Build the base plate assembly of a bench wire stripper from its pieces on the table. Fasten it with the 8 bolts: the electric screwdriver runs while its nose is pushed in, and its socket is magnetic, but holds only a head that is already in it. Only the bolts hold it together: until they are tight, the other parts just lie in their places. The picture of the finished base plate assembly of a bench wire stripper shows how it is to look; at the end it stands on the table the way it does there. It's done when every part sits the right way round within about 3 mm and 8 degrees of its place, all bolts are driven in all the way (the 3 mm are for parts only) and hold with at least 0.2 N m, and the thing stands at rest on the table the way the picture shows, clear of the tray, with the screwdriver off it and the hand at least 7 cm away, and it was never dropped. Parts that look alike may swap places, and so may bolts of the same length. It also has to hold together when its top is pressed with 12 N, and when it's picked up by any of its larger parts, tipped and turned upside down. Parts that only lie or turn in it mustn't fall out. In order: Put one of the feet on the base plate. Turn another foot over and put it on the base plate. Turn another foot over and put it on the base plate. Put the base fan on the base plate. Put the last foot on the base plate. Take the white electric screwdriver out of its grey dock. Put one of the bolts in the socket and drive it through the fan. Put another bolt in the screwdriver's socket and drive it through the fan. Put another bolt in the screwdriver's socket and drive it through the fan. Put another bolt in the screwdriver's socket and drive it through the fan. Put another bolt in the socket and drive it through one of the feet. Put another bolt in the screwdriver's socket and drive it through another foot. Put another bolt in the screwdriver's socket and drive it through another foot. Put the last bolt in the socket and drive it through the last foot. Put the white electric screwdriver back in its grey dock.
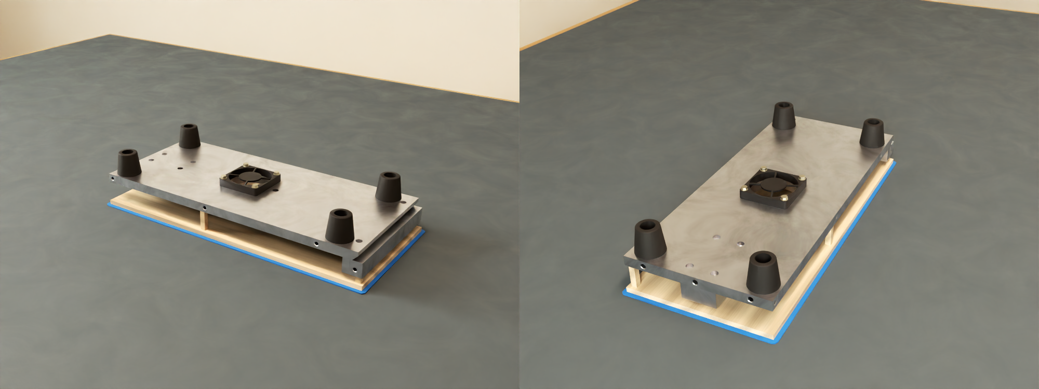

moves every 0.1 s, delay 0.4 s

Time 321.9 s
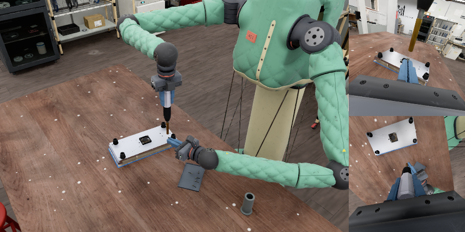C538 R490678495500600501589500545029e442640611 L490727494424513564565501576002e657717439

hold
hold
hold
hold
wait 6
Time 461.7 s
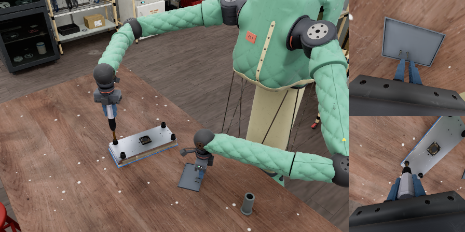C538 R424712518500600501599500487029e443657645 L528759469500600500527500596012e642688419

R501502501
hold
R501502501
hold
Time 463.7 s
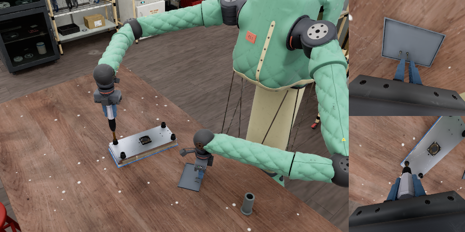C538 R424712518501600500599499487029e443658645 L527759469500600500527500596012e642688419

L500505501
R501502501 L500503501
L500501501
hold
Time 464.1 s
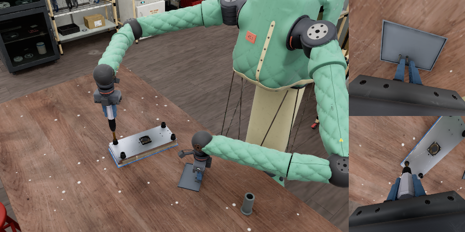C538 R424712518501600500599499487029e443658645 L526762470500600500527500596012e640690420

hold
R501502501
hold
hold
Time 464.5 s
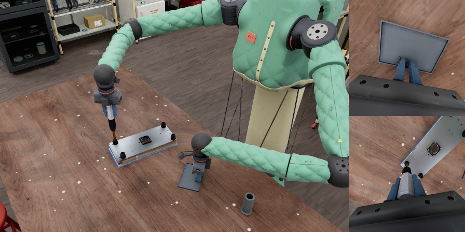C538 R424712518501600500599499487029e443658645 L525764470500600500527500596012e640691420

R501502501 L501499500500500500488
hold
hold
hold
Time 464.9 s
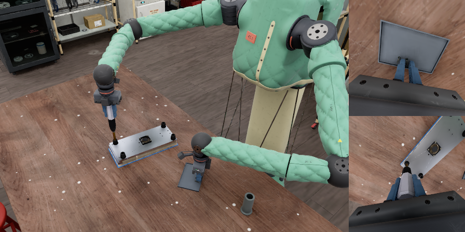C538 R424712518501600500599499487029e443658645 L525764470500600500527500596012e640691420

R501502501
hold
hold
hold
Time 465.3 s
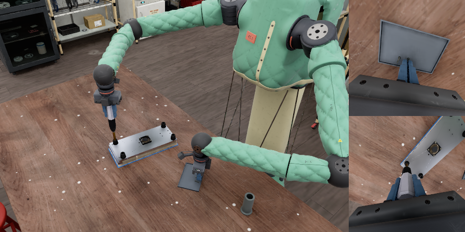C538 R424713518501600500599499487029e443658645 L525764470500600500527500596002e640691420

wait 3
L501498501
L500495501
R501502501 L499489502501500501500
L496482504503501504500
L491477507507503508500
L484474512512506515500
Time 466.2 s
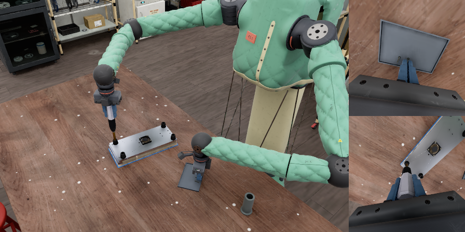C538 R424713518501600500599499487029e443658645 L526764470500600500527500596002e640691420

L477473517517508522500
L471473522520510529500
L467472524522510534500
L465470526522510536500
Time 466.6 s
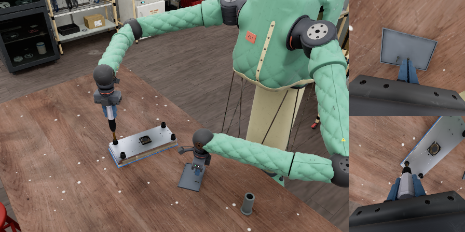C538 R424713518501600500599499487029e443658644 L522756472492599507530496595002e642689419

L466469525520509536500
L469470522518507535500
L472472518517505533500
L473473518515504532500
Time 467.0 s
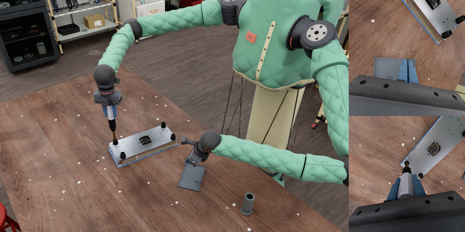C538 R424713518501600500599499487029e443658645 L509745481456582537548486587002e652691420

L476477516513502529500
L483484511510501521500
L490490507506500514500
hold
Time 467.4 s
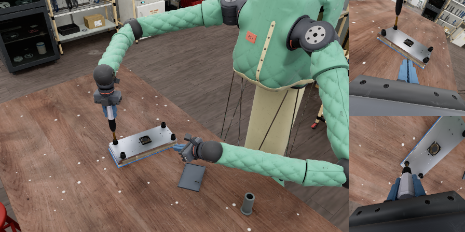C538 R424713518501600500599499487029e443658644 L496732490431541560563492578002e657702427

hold
hold
hold
hold
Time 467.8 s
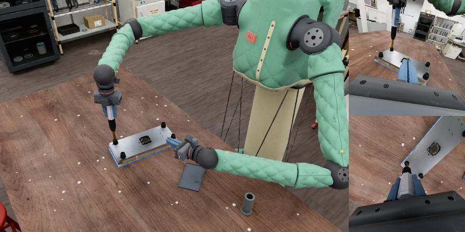C538 R424713518501600500599499487029e443658644 L489726494425513564565501576002e657721442

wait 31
R500501501501499500500
R501499501
R501496501
R501492501
R500486501
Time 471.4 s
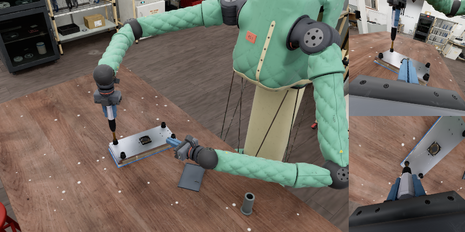C538 R424713518501600500599499487029e443658644 L489727494424513564565501576002e657722443

R503478500
R508473499500500501500
R517471496
R526472492
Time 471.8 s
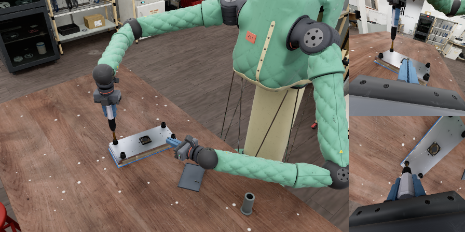C538 R424712518501600501599499488029e443657644 L489727494424513564565501576002e657722443

R534474488
R541477485
R545477484
R544476485
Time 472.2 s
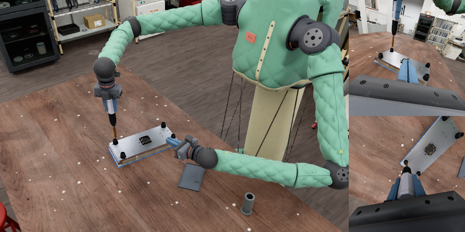C538 R427702517500600501599500488029e442654644 L489726494424513564565501576002e657722443

R543475485
R543476485
R542477485
R542478485
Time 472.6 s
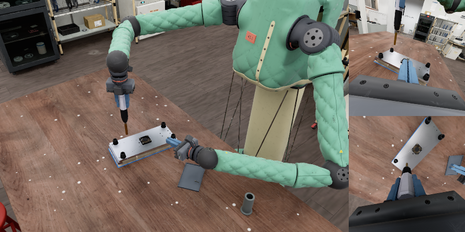C538 R443693512500600501599500488029e441652638 L489727494424513564565501576002e657722443

R543479485e501485471
R542483487e500475473
R538488489
R533494489
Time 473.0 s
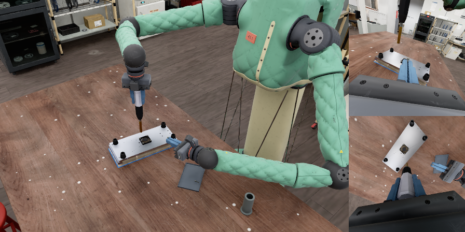C538 R461683505500600501599500488029e441649628 L490727494424513564565501576002e657722443

R527497490
R522500493
R516500497
R512499499
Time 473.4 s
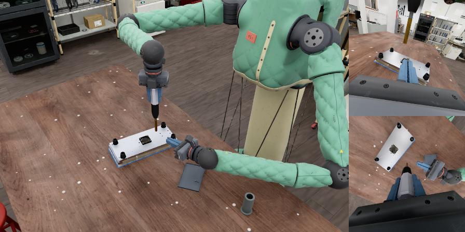C538 R479677499500600501599500488029e441642618 L490727494424513564565501576002e657722443

R507498501
hold
hold
R500498501
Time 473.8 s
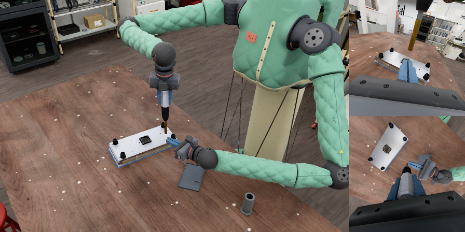C538 R488677495500600501599500488029e443643611 L490727494424513564565501576002e657722443

hold
hold
hold
hold
hold
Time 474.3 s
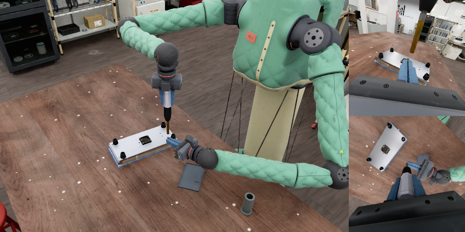C538 R490678495501600501599500488029e443643610 L490727494424513564565501576002e657722443

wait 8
R501499501
R501501500
R500503499
R500505499
R500505500
R500504501 L500498501
R500502501
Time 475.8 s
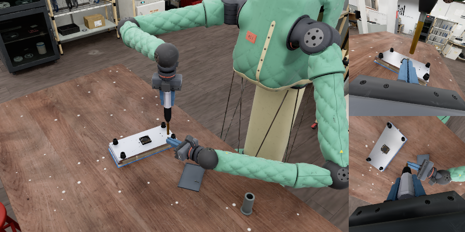C538 R490678494501600501599500488029e443643609 L490727494424513564565501576002e657722443

R501500501500498500500
R501499500500490500500
R500498500500481500500
R501498500500476500500
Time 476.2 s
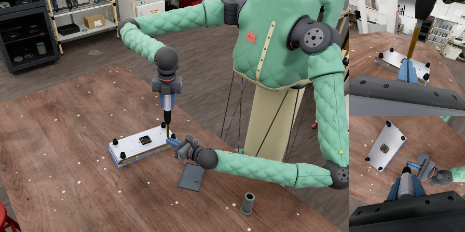C538 R490681494500600501599500488029e443645609 L490727494424513564565501576002e657722443

R502497501500476500500
R503498502499475499500
R502498504499475499500
R501498504500475499500
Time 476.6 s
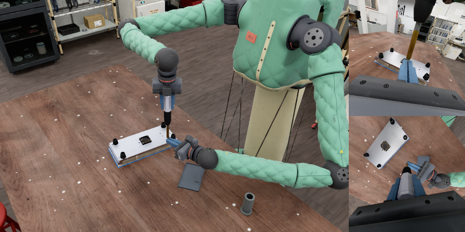C538 R490682493500600502600500503029e443645609 L490726494424513564565501576002e657722443

R499497504500476499500
R498497502500476499500e500497499
R499498501501475499500
R501498500501476500500
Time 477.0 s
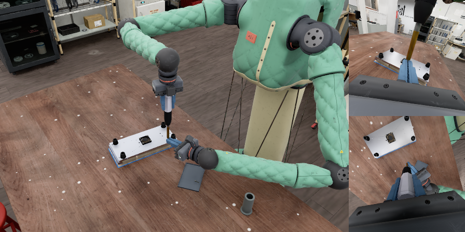C538 R491682493499600501592501539029e443644609 L490726494424513564565501576002e657722443

R502498499500476500500
R502498501500475500500
R501499502500478500500
R500498503500493499500
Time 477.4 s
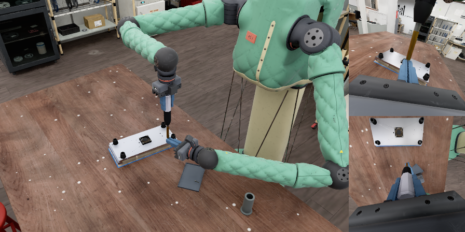C538 R490682493500600501572500570029e443643610 L489726494424513564565501576002e657722443

R500498502500508499500
R500498502500509499500
R501498501500504500500
hold
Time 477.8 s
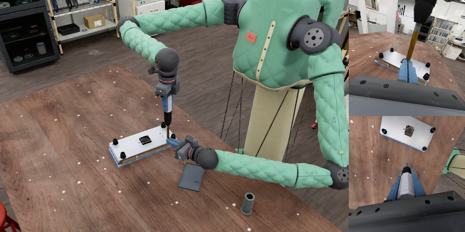C538 R491682493498600501543500590029e443642609 L490727494424513564565501576002e657722443

hold
hold
L500498502500500500515
L500498502500500500510
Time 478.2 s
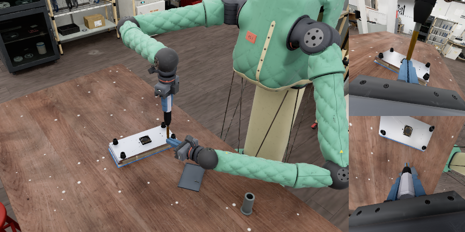C538 R491682493499600501550500586029e443642609 L490727494425513564565501576002e657722443

hold
R500498502
hold
hold
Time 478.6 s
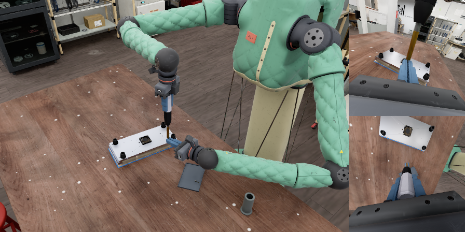C538 R491682493499600501551500586029e443642609 L490726494425513564565501576005e657722443

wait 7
L501499501
R501496501 L503499500500500501500
R501495502 L506498497
R500495507 L510499493499500498500
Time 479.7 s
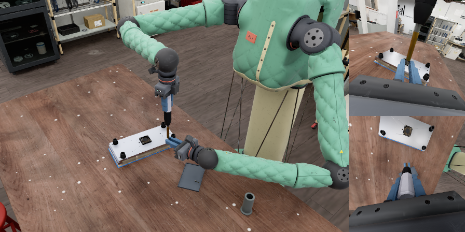C538 R491682493499600501551500586029e443642609 L490726494425513564565501576012e657722443

R498496514 L515501489497500495500
R496500524 L519506487494500489500
R495504533 L521511486491499482500
R493509543 L522516483488498476500e501457468
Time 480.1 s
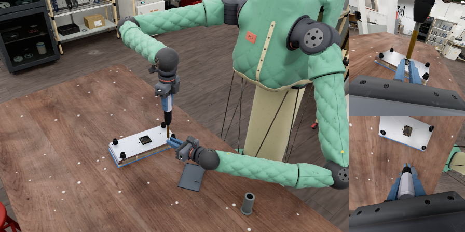C538 R491682493499600501551500586029e443642609 L491726493424513564565501576012e658722443

R493513548 L522521483486497472500e495466476
R494513551 L523523483484496470500
R495511552 L524521478483494470500
R495511551 L525521478483493470500
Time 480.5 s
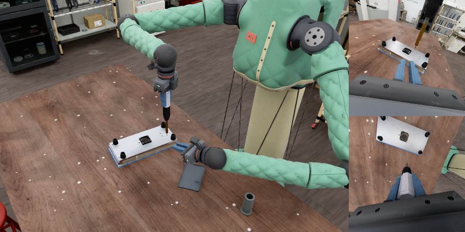C538 R489683504499600501551500586029e441643618 L499730486428534561564496577012e663709432

R495513552 L525522477482493470500
R495514549e507503551 L524521478481493470500
R493513547 L525520477480492471500
R495513537 L523519481481492474500
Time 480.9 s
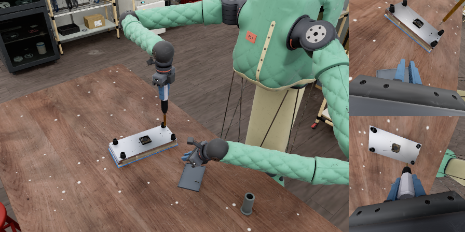C538 R486689526499600501551500586029e441646640 L509741478448573544554488583012e661694423

R497514525 L521520486484493478500
R499513513 L516519491488496484500
R501510504 L511517495493498490500
R502506500 L506513499497499495500
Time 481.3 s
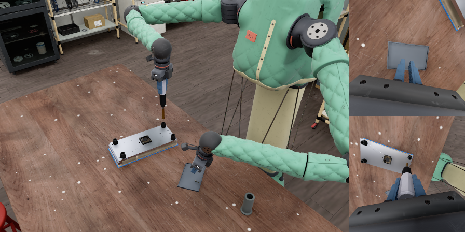C538 R483696546499600501551500586029e444646663 L520750467480597516539493592012e652687419

R502503500 L502507501
hold
L501500501
hold
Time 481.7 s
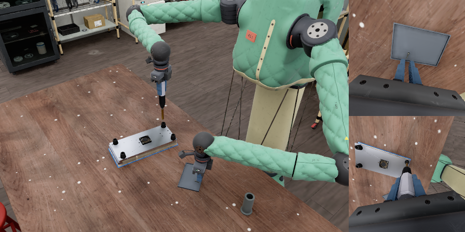C538 R483702550499600501551500586029e446649671 L526758463499600500533500595012e644688419

hold
hold
hold
hold
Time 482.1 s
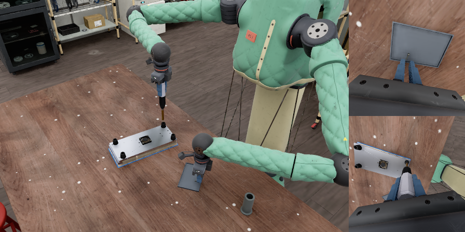C538 R483703551499600501551500586029e446649672 L525759464500600500533500594012e643689420

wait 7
R502498500
R502500499
R502502499
R503504500
R503506501
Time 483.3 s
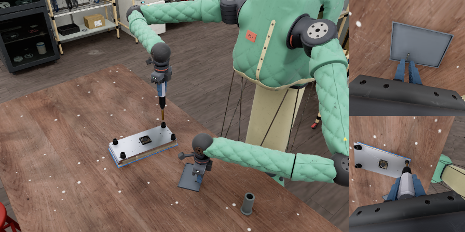C538 R483703551499600501551500586029e446649671 L525759464500600500533500594012e643689420

R502507501
R501505501
R501502500
hold
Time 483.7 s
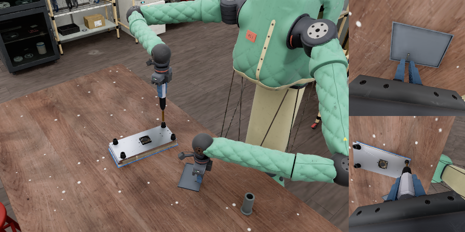C538 R483705550499600501551500586029e446650671 L525759464500600500533500594012e643689420

R502499500
hold
hold
hold
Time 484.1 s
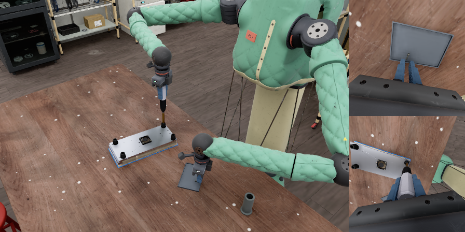C538 R483708550499600501551500586029e446652671 L525759464500600500533500594012e643689420

hold
hold
hold
R501498500
R501497500
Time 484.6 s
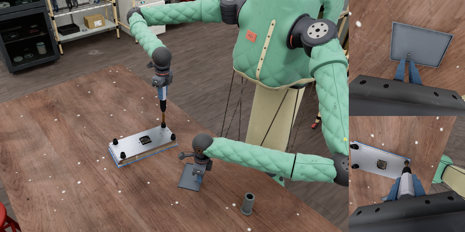C538 R484708550499600501551500586029e446652671 L526759464500600500533500594012e643689420

R501496500
R501494500
R501494500
R501495500
R501496500
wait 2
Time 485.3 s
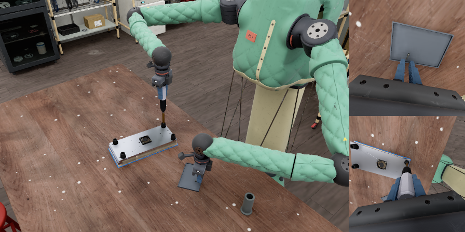C538 R483707550499600501551500586029e446651671 L525759464500600500533500594012e643689420

hold
hold
hold
hold
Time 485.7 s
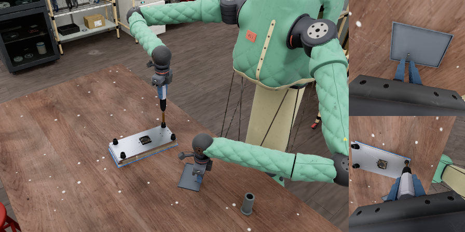C538 R483706550499600501551500586029e446651671 L526759464500600500533500594012e643689420

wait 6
R501499501
R500500501
R500501501
R501502500
R501501500
